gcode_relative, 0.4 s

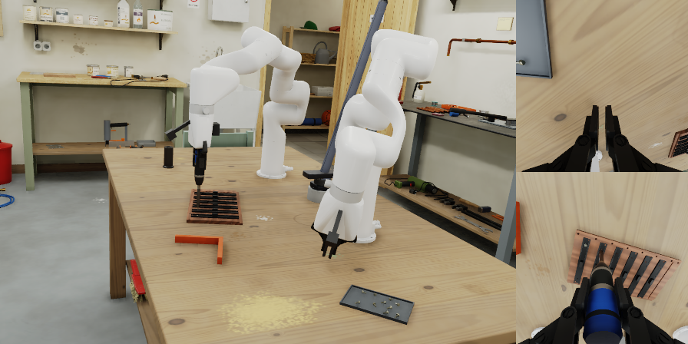R 488 73 181, 0 -1 -100, 0 -100 1, 31. L 283 552 84, 2 -24 -97, 80 -58 16, 8. Camera 873 1490 560, -37 -89 -27, -93 36 7

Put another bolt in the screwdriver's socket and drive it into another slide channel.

T1 G91 G1 X0.0 Y0.0 Z0.0 A0.0 B0.0 C0.0 S0.0
T2 G91 G1 X-25.6 Y57.2 Z-6.5 A7.0 B4.4 C37.0 S9.0
